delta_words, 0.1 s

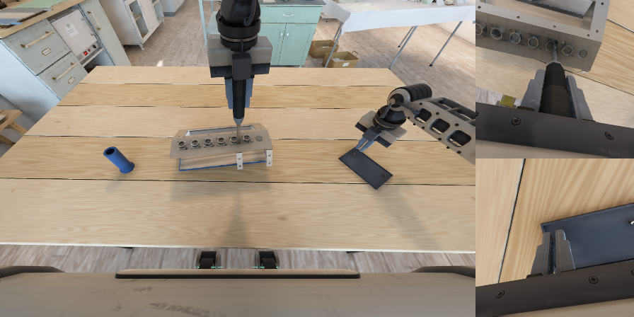R 448 454 369, 8 100 5, 53 0 -85, 5. L 2 234 326, 0 100 0, 99 0 13, 28. Base. Head 0 55. Camera 491, 0 82 57, 100 0 0

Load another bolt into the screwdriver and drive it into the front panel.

R left 3 down 7 near 2 tipaway 3 cw 1 tipright 5 open 2 L down 5 near 1 tipaway 0 close 28 B500500500
